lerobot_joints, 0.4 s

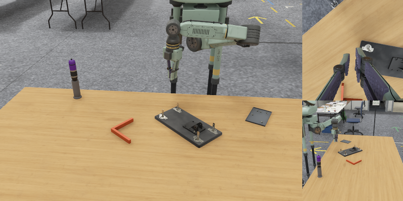R joints -45 107 69 131 -116 -93 -55, 520 -143 184, -1 0 -100, 58 82 -1, 12. Torso joints 617. Base. Camera 1839 -107 788, -86 -9 -50, -10 99 -1
{"j1.pos": -44.7, "j2.pos": 107.0, "j3.pos": 69.4, "j4.pos": 131.0, "j5.pos": -116.4, "j6.pos": -93.3, "j7.pos": -55.0, "grip.pos": 10, "t1.pos": 616.9, "forward.pos": 0.0, "left.pos": 0.0, "turn_left.pos": 0.0}

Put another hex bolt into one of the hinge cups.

{"j1.pos": -62.2, "j2.pos": 104.5, "j3.pos": 71.4, "j4.pos": 135.3, "j5.pos": -113.3, "j6.pos": -92.6, "j7.pos": -54.4, "grip.pos": 10, "t1.pos": 614.7, "forward.pos": 0.0, "left.pos": -0.1, "turn_left.pos": 0.0}
